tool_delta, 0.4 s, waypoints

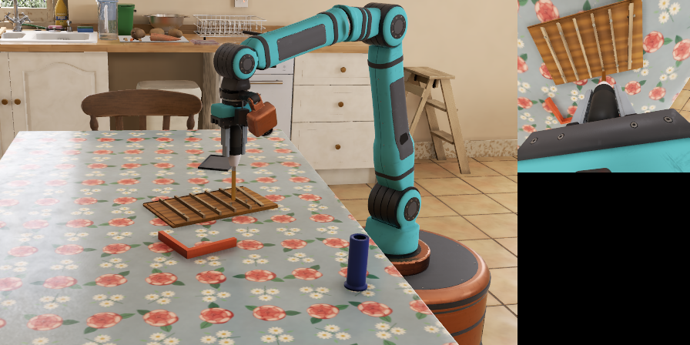R -47 467 1671, 0 100 0, 83 -1 56, 36. Base. Camera 1395, 1 30 95, 100 -3 0

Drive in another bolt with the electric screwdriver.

R510501505500500500490 B500500500
